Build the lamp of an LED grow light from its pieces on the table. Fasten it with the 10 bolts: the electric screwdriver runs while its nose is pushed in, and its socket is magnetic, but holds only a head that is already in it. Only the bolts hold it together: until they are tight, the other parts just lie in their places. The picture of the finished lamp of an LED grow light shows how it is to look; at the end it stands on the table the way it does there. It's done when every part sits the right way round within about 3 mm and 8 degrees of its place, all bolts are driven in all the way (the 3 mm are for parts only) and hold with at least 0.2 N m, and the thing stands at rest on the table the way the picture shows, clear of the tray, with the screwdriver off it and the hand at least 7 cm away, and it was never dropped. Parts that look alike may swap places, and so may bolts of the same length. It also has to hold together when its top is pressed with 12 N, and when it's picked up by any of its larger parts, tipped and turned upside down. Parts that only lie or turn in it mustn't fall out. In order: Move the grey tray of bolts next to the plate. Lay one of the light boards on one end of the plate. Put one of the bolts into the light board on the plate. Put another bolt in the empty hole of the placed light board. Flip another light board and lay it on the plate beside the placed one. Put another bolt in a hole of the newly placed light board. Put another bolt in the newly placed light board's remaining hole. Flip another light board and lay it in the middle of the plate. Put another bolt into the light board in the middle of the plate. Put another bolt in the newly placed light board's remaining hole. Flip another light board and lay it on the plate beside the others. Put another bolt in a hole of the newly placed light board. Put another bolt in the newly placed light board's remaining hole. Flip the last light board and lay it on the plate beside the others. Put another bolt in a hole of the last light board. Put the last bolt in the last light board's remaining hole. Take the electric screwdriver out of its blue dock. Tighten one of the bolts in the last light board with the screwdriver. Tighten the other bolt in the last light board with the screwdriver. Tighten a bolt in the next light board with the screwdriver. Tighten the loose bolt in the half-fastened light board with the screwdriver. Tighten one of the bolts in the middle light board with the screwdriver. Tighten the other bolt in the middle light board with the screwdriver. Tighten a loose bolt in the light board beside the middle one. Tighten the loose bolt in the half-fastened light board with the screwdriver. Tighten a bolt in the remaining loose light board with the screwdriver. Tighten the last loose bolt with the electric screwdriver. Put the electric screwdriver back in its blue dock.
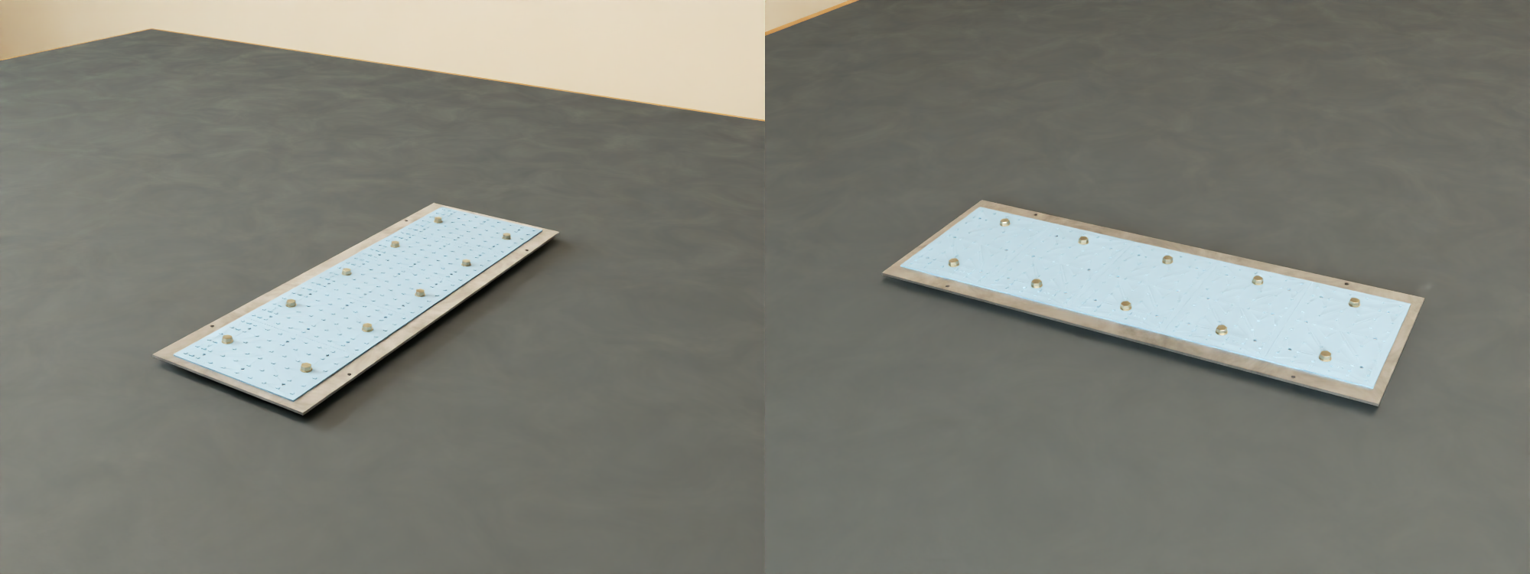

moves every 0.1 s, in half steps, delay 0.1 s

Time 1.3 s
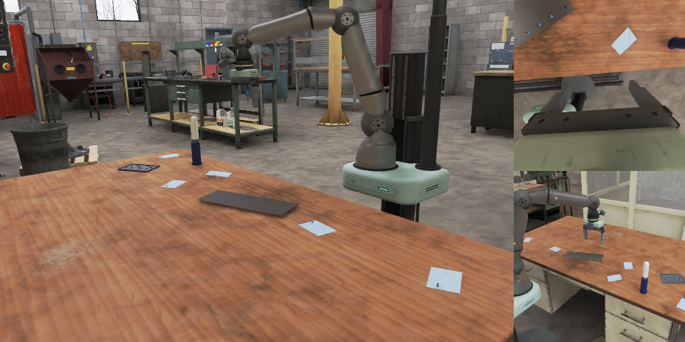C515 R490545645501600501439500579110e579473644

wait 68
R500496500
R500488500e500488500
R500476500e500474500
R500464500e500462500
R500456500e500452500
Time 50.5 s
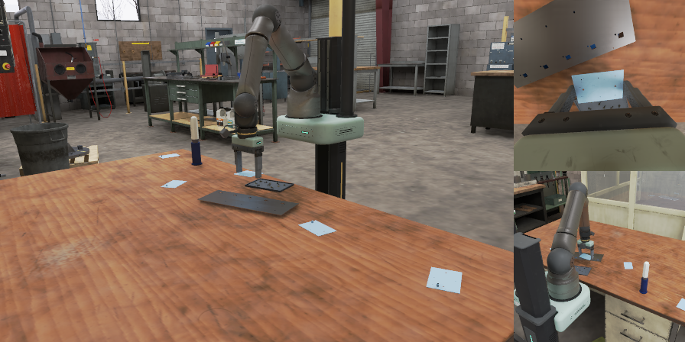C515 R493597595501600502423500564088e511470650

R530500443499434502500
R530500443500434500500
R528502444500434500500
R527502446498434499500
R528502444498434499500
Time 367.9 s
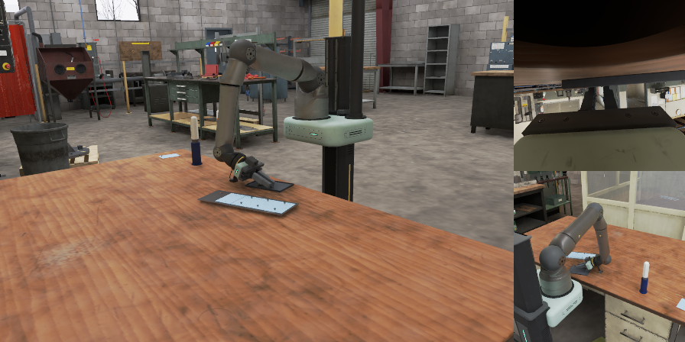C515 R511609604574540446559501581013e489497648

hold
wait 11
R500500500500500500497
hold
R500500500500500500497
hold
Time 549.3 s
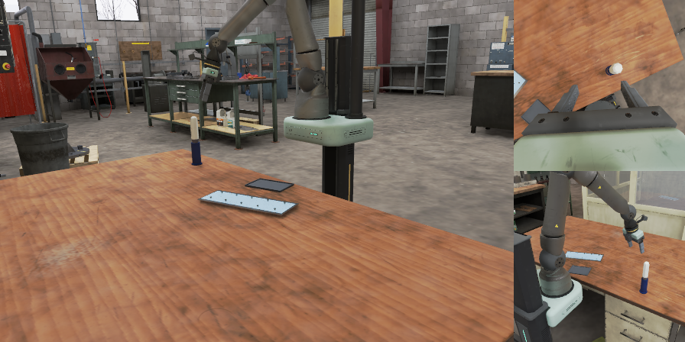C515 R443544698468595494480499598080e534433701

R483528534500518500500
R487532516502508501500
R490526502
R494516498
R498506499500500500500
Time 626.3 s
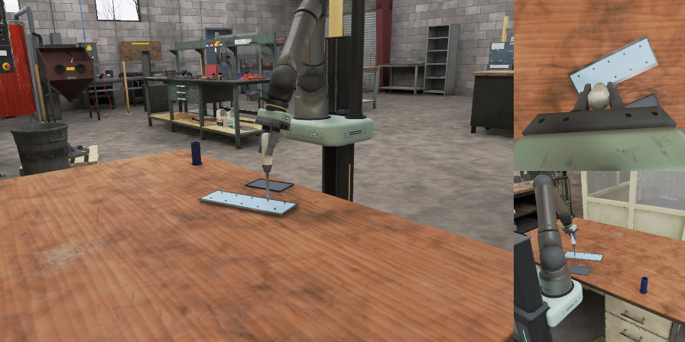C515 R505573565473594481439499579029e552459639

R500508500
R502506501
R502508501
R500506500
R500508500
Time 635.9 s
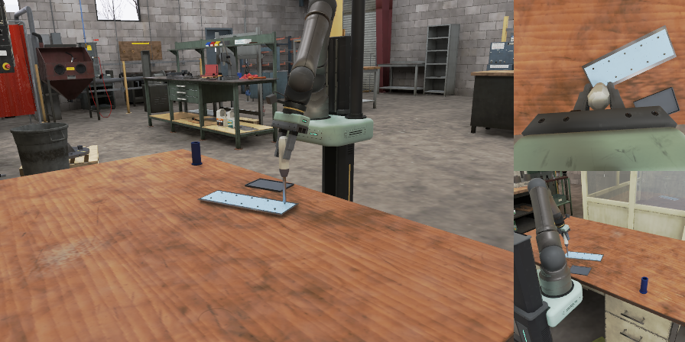C515 R517574557473594481439499579029e558463636

R499506502
R502510501
R502512501
R500512500
R500512500500500500500
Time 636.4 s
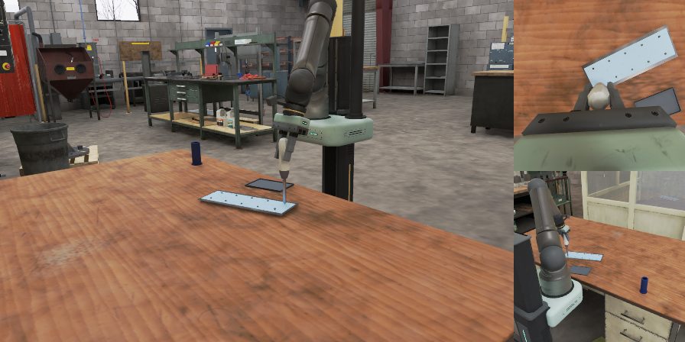C515 R517575557473594481439499579029e558463635

R500512500
R500512500
R500512500
hold
R500512500
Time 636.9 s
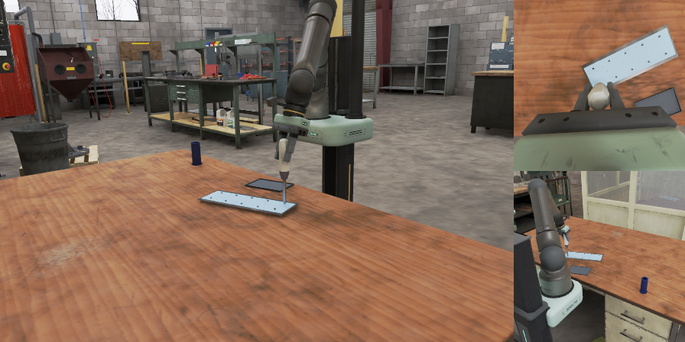C515 R517576557473594481439499579029e558464635

hold
R500512500
hold
hold
hold
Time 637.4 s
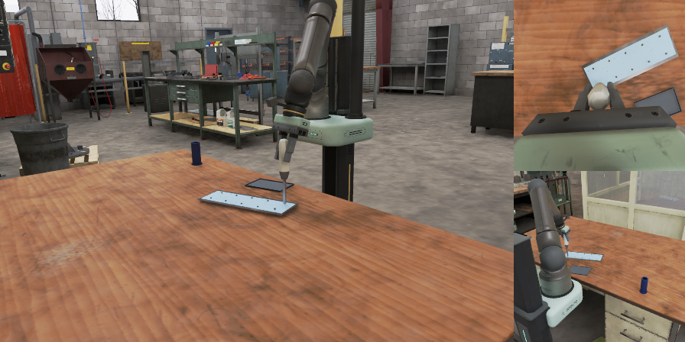C515 R517576557473594481439499579029e558464635

hold
hold
hold
hold
hold
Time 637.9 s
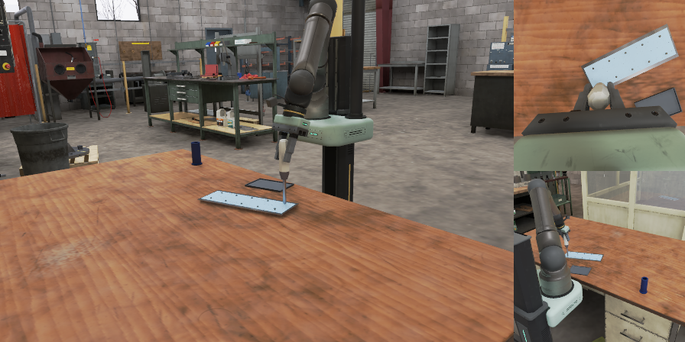C515 R517576557473594481439499579029e558464635

hold
hold
hold
hold
hold
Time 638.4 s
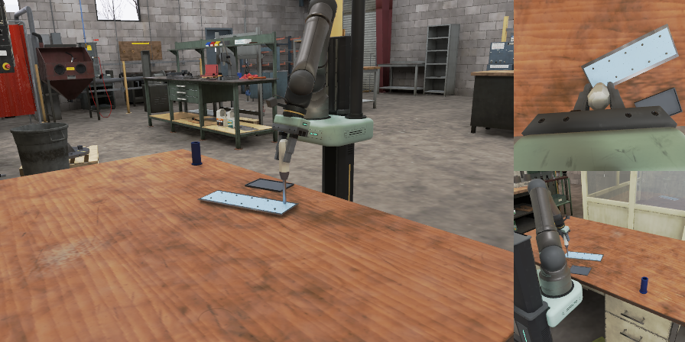C515 R517576557473594481439499579029e558464635

hold
hold
hold
hold
hold
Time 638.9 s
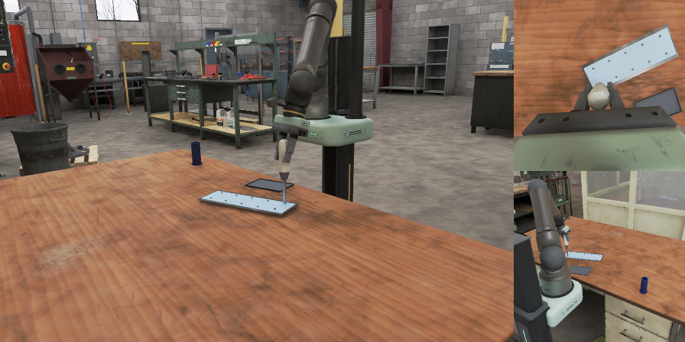C515 R517576557473594481439499579029e558464635

hold
hold
hold
hold
hold
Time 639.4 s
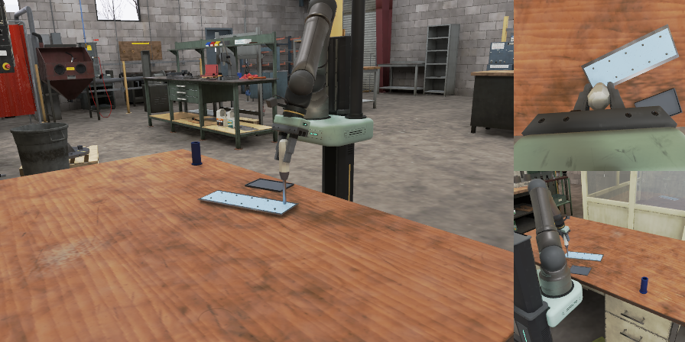C515 R517576557473594481439499579029e558464635

hold
R500506500500498500500
R500502500500496500500
R500500500500494500500
R500498500500492500500
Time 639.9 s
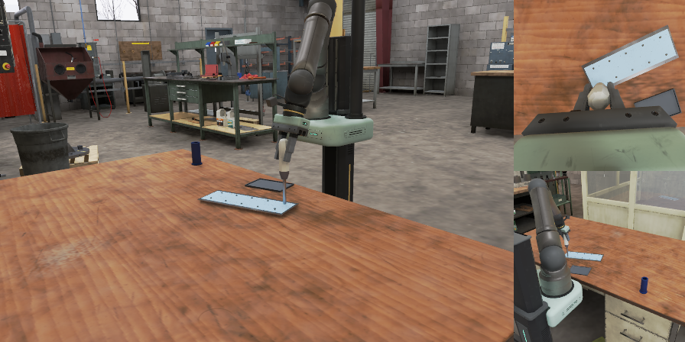C515 R517576557474594480437499577029e558463636

R500496500500494500500
R500492500
R500486500
R500482500
R499486502
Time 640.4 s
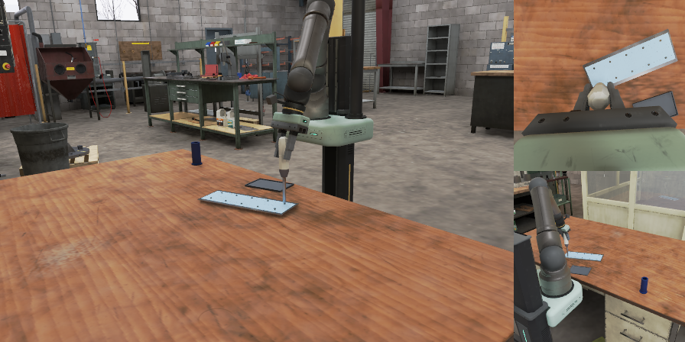C515 R517573557474594479435499576029e557461637

hold
hold
hold
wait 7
R497498492
R492496483500504500500
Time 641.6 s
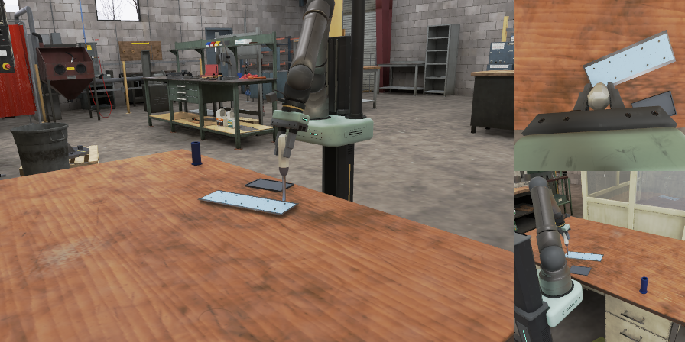C515 R517573557474594479435499576029e557462637

R483494473500506500500
R476492464500506500500
R473496460500506500500
R477500462
R484500471
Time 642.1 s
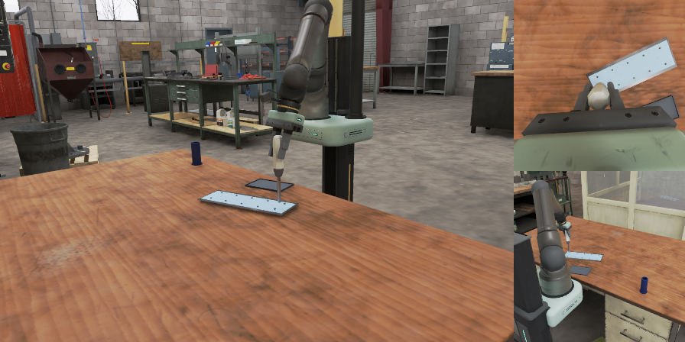C515 R512572548474595481439499579029e553468631

R488500482
hold
hold
R500498500
hold
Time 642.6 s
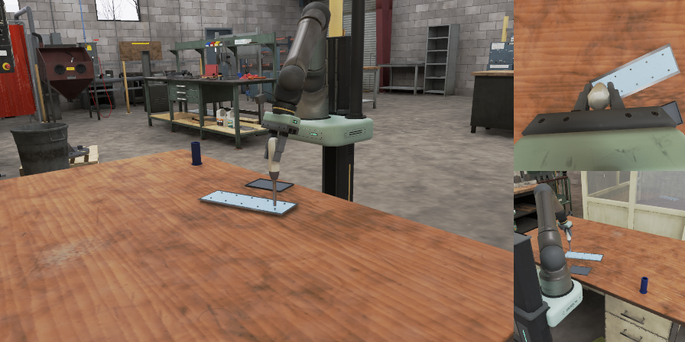C515 R509572544473594481439499579029e552470630

hold
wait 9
R501502498
R501508498
R500510500
R500506500
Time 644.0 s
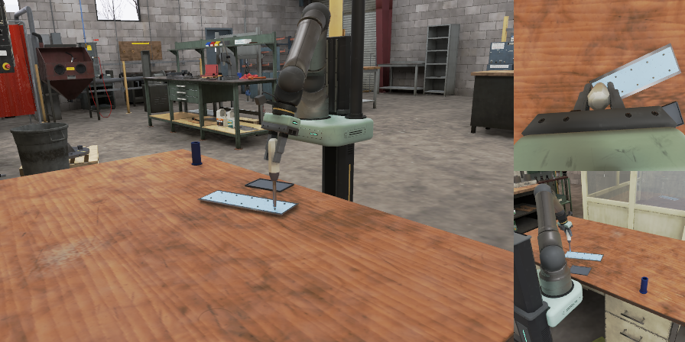C515 R509574544473594481439499579029e552471629

R500504500
R500504500
R502504501
R502508501
R502510501
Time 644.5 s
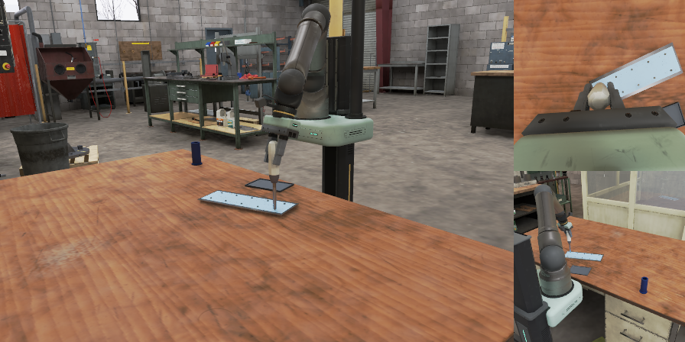C515 R509575544473594481439499579029e552472629

R500512500
R500512500
R500512500
R500514500
hold
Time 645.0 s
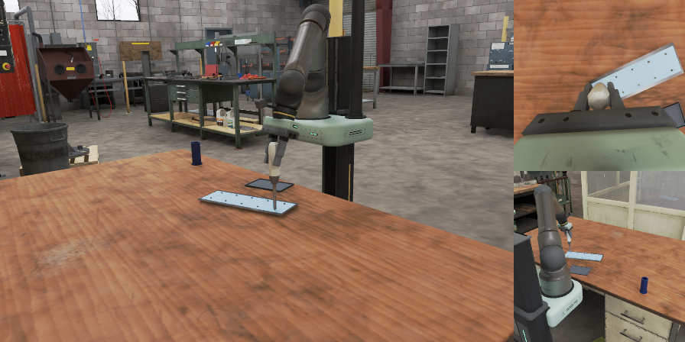C515 R509576544473594481439499579029e552472629

hold
R500512500
hold
hold
hold
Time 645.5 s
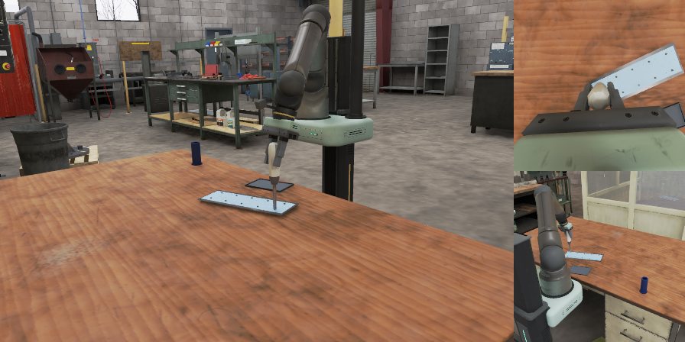C515 R509576544473594481439499579029e552473629

hold
hold
hold
hold
hold
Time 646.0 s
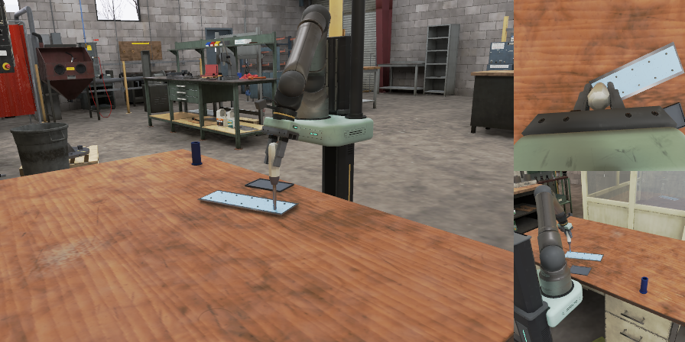C515 R509576544473594481439499579029e552473628

hold
hold
hold
hold
hold
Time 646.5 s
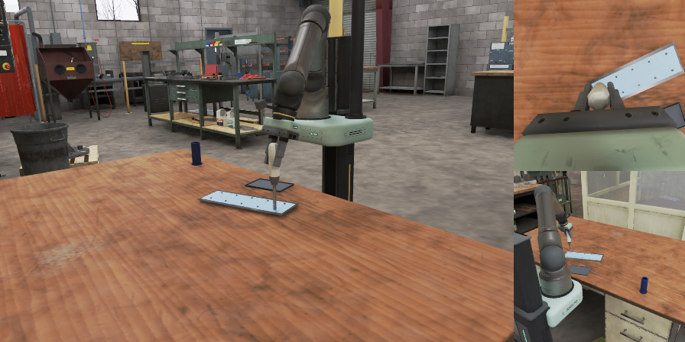C515 R509576544473594481439499579029e552473628

hold
hold
hold
hold
hold
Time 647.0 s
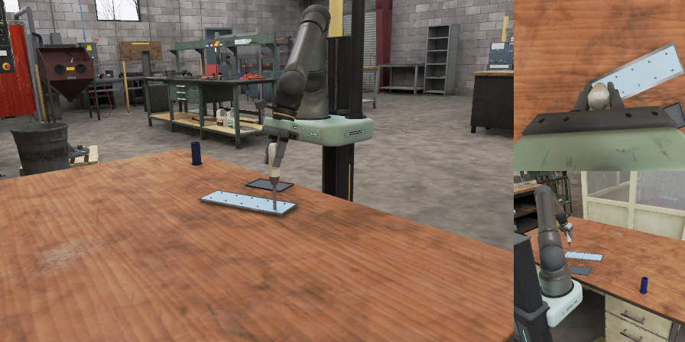C515 R509576544473594481439499579029e552473628

hold
hold
hold
hold
hold
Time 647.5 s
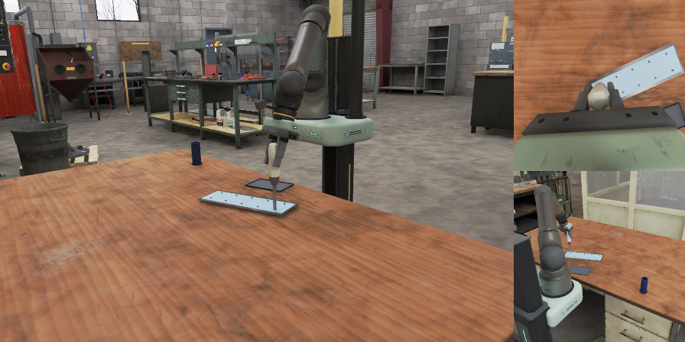C515 R509576544473594481438499579029e552473629

hold
hold
hold
R500506500500498500500
R500502500500494500500
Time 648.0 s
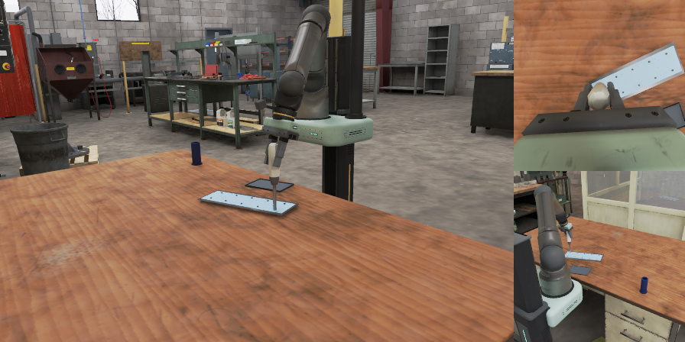C515 R509576544474594481438499579029e552472629

R500500500500494500500
R500500500500494500500
R500498500
R500492500498498499500
R500486500
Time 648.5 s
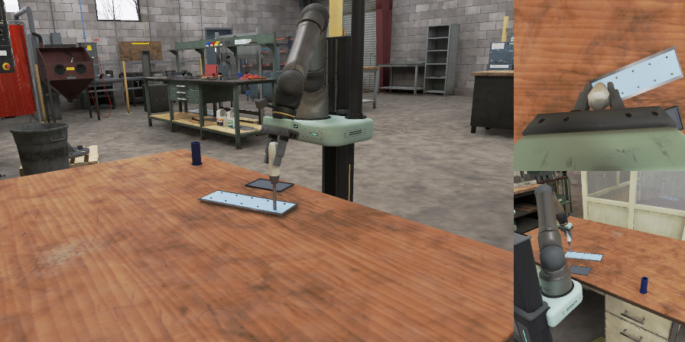C515 R509575544474594479435499576029e551471629

R502480501
R502488501
hold
R500498500
hold
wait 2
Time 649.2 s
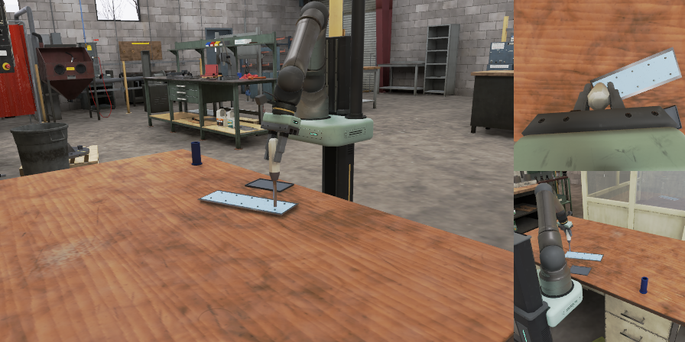C515 R510573544475594479435500576029e551470630

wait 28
R499496502
R499488502
R499478502
R498462504
R496450509503500499500
R488446528507500494500
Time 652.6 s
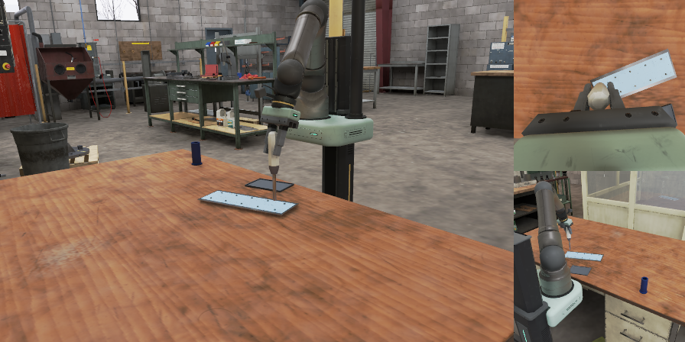C515 R509565545475595479435499576029e551466633

R478450545508500491500
R469460563509500489500
R464468574513500486500
R463472582513500484500
R460474587513500484500
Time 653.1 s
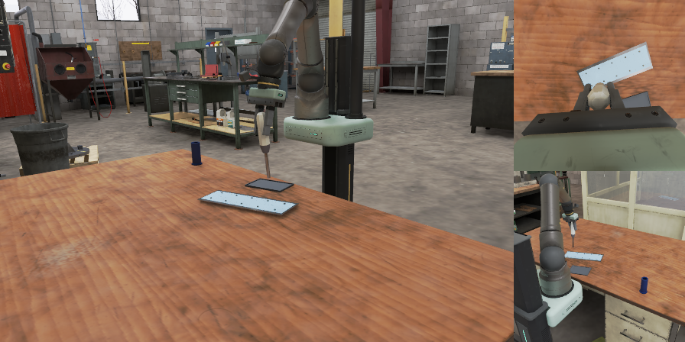C515 R501555563486598489435499576029e542456644

R461476592514500482500
R459478591513502484500
R459480591512502488500
R461484592508502491500
R460486589505506493500
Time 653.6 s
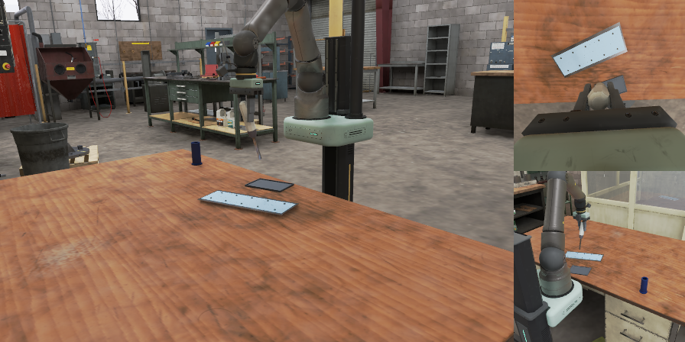C515 R490549589499600500435500576029e534448657

R459484587503508497500
R457482584503506499500
R455480585502506501500
R454478587500508500500
R454478587500508500500
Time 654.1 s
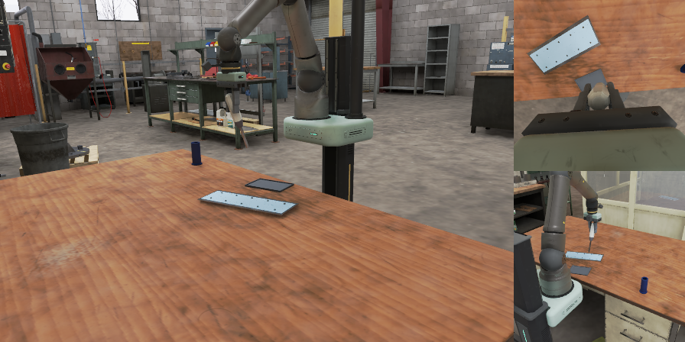C515 R478544613501600501441500581029e532441670

R454484587500508500500
R457490586500508500500
R459490585500508500500
R457488584502508501500
R455490585503508499500
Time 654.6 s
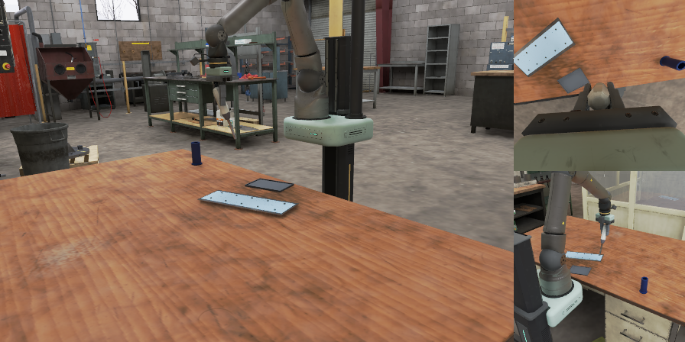C515 R465541637501600501447500585029e531438681

R452492586501506498500
R452494591500506500500e492498518
R454494591499508502500
R453494589498506506500
R451494590497504507500
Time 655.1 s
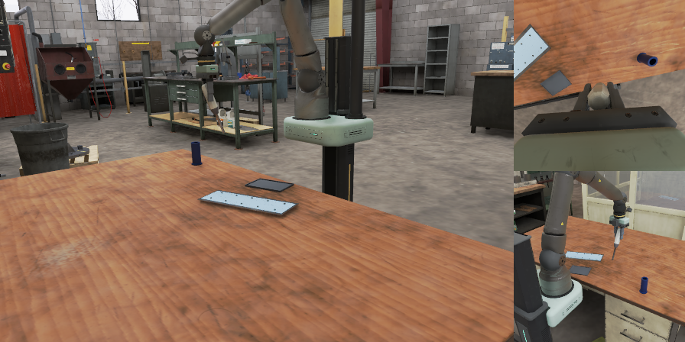C515 R452540662499600500453500588029e529437687

R453494589494504513500
R458494588493502517500
R459494587492500518500
R457498584491500520500
R457500580489500519500
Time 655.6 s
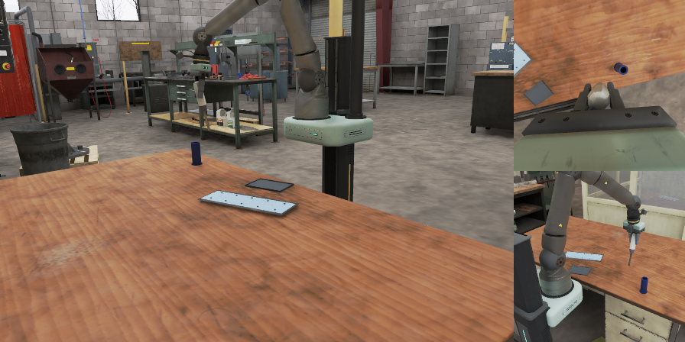C515 R439539686484598492454500589029e528436696

R461500577490500518500
R463504565494500515500
R472510551494500513500
R482514532
R493516517498500504500
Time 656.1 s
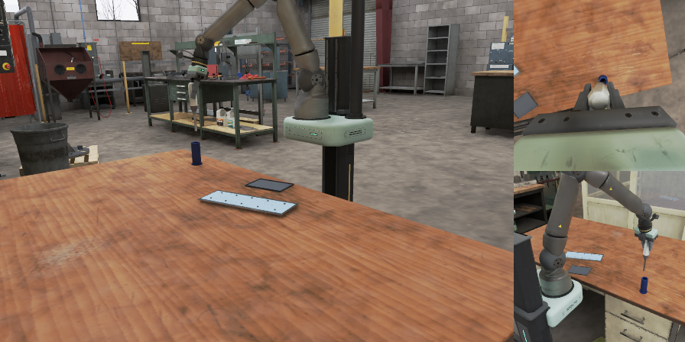C515 R431542702472595485454500589029e523437701

R497514503
R500510500
hold
hold
hold
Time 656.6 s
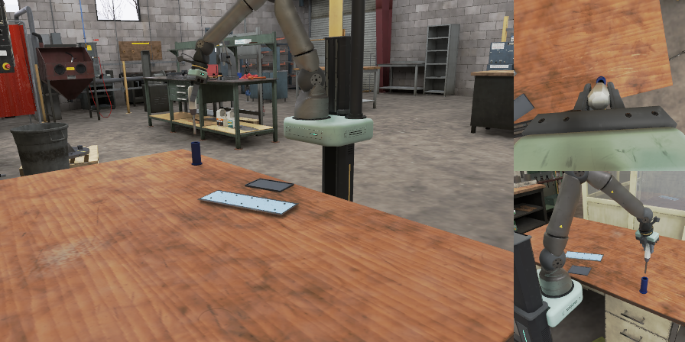C515 R430544702471595485454500589029e522437702

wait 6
R500504500
R498510499
R498522499
R499538497
R501554498
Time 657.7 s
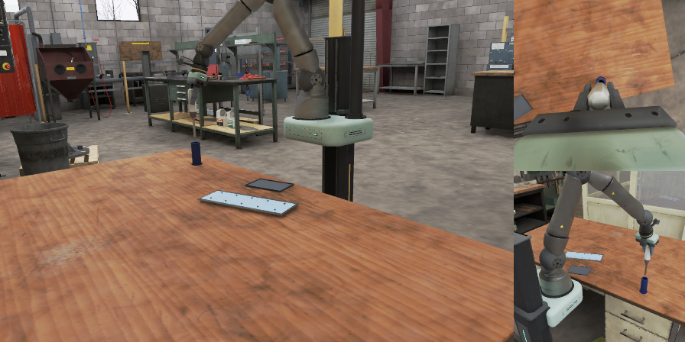C515 R430550702471594485454500589029e519439701

R502566501
R501570503
R502570501
R502562501
R500550500
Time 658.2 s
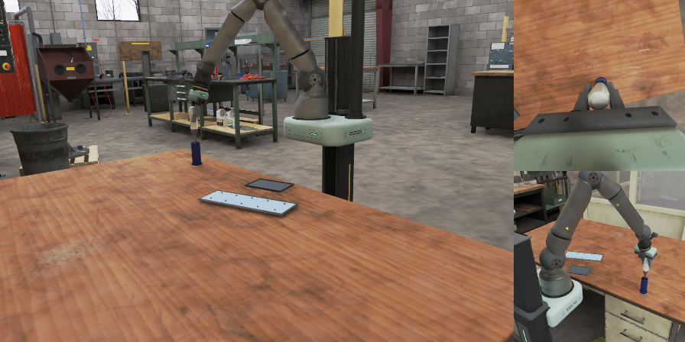C515 R430569702471594485453500589029e507445704

R500536500
R500524500
R500514500
R500510500
R501508498
